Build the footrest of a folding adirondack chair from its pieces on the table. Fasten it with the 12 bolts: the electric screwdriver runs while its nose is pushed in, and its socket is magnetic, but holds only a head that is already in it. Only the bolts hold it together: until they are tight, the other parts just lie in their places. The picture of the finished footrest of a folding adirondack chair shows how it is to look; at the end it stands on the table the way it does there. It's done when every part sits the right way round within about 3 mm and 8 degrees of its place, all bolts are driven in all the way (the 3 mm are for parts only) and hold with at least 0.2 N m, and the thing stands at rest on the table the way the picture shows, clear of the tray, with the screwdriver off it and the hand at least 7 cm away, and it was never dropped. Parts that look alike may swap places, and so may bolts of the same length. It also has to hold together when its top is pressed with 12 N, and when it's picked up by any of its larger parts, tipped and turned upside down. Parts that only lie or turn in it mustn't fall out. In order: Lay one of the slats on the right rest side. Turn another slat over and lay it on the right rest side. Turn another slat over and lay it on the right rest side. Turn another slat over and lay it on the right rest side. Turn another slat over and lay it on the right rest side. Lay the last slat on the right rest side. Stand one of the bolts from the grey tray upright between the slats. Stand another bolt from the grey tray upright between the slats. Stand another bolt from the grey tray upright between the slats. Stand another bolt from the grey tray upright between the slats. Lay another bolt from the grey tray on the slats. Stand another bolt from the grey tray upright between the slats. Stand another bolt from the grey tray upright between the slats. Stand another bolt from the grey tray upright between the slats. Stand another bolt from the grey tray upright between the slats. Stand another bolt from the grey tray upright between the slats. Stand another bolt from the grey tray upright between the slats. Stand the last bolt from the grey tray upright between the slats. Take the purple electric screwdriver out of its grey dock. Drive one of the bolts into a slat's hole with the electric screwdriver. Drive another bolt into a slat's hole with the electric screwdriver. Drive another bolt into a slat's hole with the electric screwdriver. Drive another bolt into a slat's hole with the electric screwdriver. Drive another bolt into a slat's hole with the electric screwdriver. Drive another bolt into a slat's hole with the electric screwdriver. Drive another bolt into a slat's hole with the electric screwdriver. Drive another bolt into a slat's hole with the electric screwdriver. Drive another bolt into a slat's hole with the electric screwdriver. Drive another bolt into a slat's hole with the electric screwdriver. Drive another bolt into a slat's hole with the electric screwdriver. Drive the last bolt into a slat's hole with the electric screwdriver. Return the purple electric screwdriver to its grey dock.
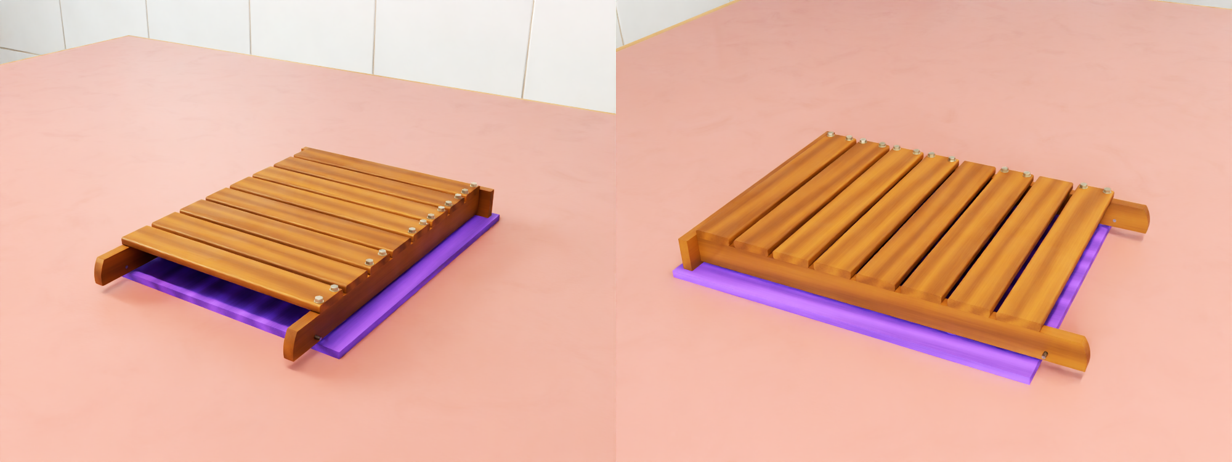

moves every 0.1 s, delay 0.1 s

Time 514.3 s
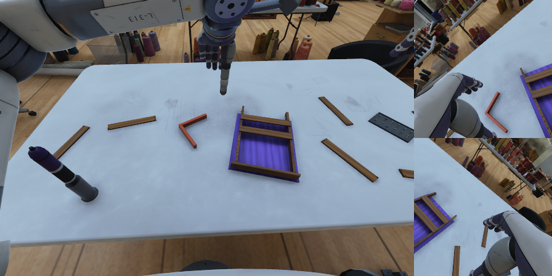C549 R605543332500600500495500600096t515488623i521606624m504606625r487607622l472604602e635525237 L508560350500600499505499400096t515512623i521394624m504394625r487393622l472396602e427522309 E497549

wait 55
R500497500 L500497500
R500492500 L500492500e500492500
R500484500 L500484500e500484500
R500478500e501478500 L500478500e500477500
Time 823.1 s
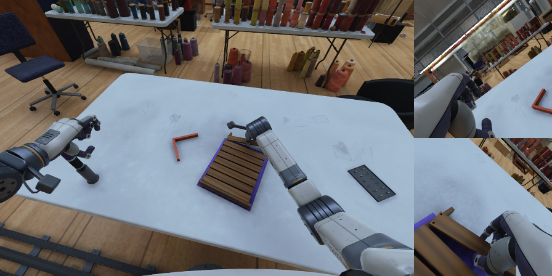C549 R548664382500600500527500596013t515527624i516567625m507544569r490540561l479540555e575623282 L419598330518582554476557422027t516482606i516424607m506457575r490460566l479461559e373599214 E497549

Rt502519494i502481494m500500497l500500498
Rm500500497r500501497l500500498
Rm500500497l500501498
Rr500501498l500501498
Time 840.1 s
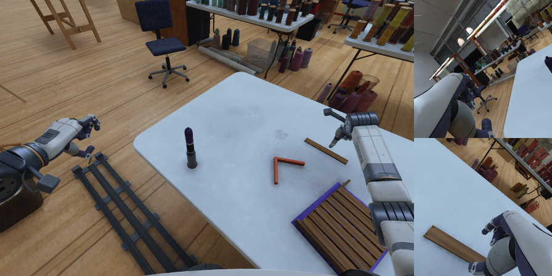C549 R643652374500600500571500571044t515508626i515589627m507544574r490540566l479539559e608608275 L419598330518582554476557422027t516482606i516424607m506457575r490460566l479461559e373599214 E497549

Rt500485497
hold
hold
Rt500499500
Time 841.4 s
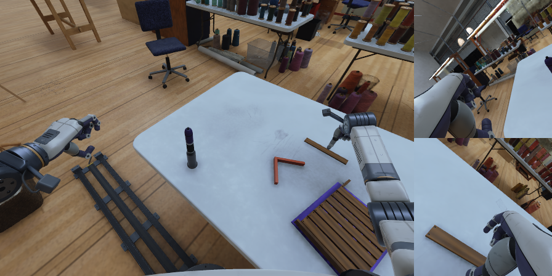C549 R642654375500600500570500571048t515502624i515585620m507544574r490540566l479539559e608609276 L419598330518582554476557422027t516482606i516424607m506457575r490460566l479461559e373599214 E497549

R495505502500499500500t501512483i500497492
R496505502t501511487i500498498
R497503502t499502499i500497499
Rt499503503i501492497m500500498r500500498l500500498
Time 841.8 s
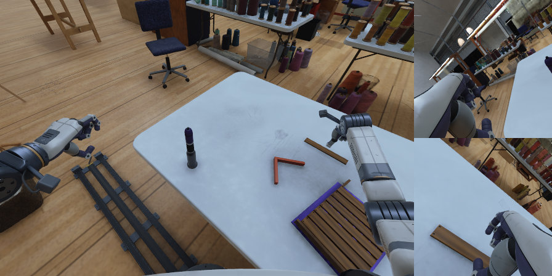C549 R640655376500600500570500572029t516516608i516577608m507544574r490540566l479539559e607609276 L419598330518582554476557422027t516482606i516424607m506457575r490460566l479461559e373599214 E497549

Rt500508500i502490497m500500497r500500497
Rt501512496i502491497m500500497l501500497
Rt501508495i501495499m500500497r500500497
Rt500495497i498509503m500500503r500500502l500500502
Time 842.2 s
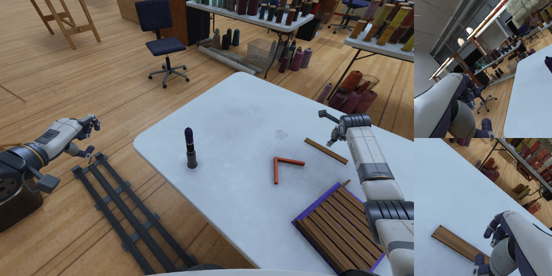C549 R640655376500600500570500572014t516526608i518565604m507544570r490540562l480539556e606609276 L419598330518582554476557422027t516482606i516424607m506457575r490460566l479461559e373599214 E497549

Rr500500502l500500502
hold
Rr500500502l500500502
hold
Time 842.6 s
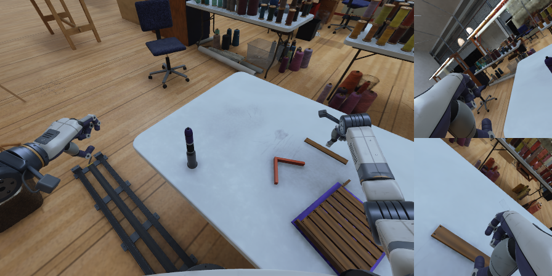C549 R640655376500600500570500572027t516518606i516576608m507544574r490540566l479539560e606609276 L419598330518582554476557422027t516482606i516424607m506457575r490460566l479461559e373599214 E497549

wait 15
R500504500
R502511500
R503520500
R506528499
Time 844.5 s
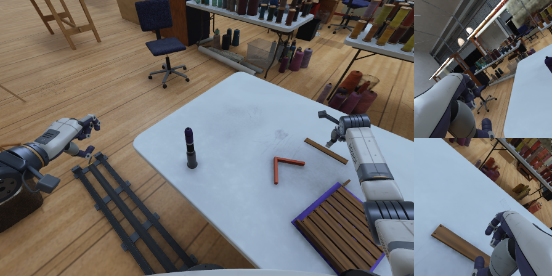C549 R640657376500600500570500572027t516518606i516576608m507544574r490540566l479539560e606610277 L419598330518582554476557422027t516482606i516424607m506457575r490460566l479461559e373599214 E497549

R506531499500501500500
R504528499
R501521500
R500515500
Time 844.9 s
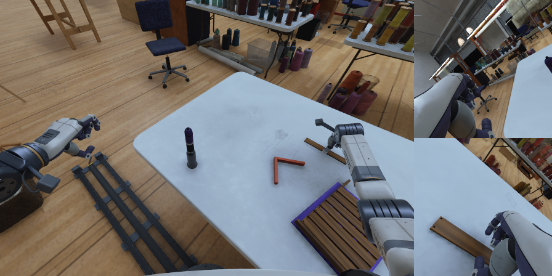C549 R642669375500600500570501571027t516518606i516576608m507544574r490540566l479539560e603611278 L419598330518582554476557422027t516482606i516424607m506457575r490460566l479461559e373599214 E497549

R500510500
R499506500
R500504500
hold
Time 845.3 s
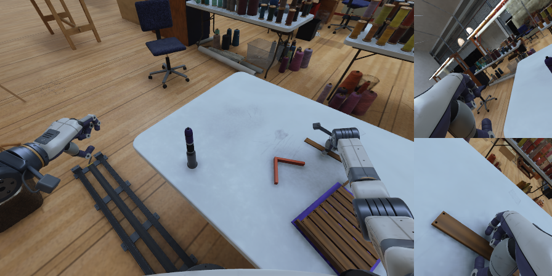C549 R642673375500600500570500571027t516518606i516576608m507544574r490540566l479539560e602611279 L419598330518582554476557422027t516482606i516424607m506457575r490460566l479461559e373599214 E497549

hold
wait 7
R500501500
hold
R499502500
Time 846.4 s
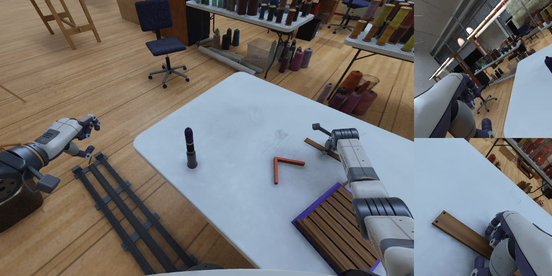C549 R642674375500600500570500571027t516518606i516576608m507544574r490540566l479539560e602611279 L419598330518582554476557422027t516482606i516424607m506457575r490460566l479461559e373599214 E497549

hold
R500502500
R500502500t501505500i501495500
hold
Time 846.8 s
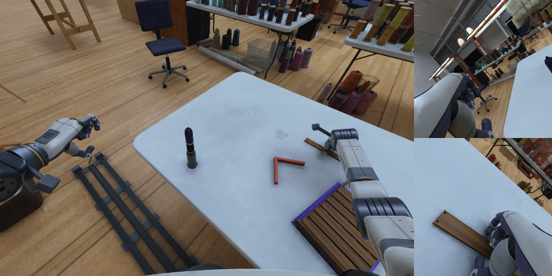C549 R642674376500600500570500571027t516518606i516575608m507544574r490540566l479539560e602611279 L419598330518582554476557422027t516482606i516424607m506457575r490460566l479461559e373599214 E497549

Rt500501500i500499500
Rt500502499i500498499m500500499r500500499l500500499
Rt500505498i501495498m500500497r500500497l500500497
Rt501509498i502491498
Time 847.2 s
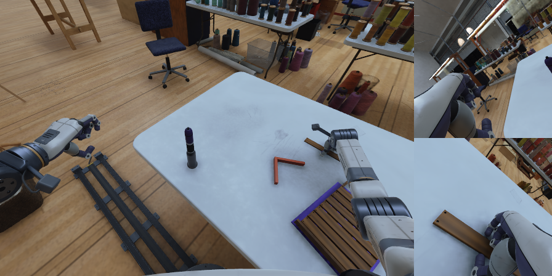C549 R642674375500600500570500571019t516524606i517570606m507544573r490540565l479539559e602611279 L419598330518582554476557422027t516482606i516424607m506457575r490460566l479461559e373599214 E497549

Rt501508498i501492498m500500497r500500497l501500497
R501500500t500498501i499503502m500500503r500500502l500500502
R501501500t500499501i499499501m500500503
Rt500502499i500496499m499500500r499501500l499501501
R500502500t500507498i501492498m500500497r500500497l500500497
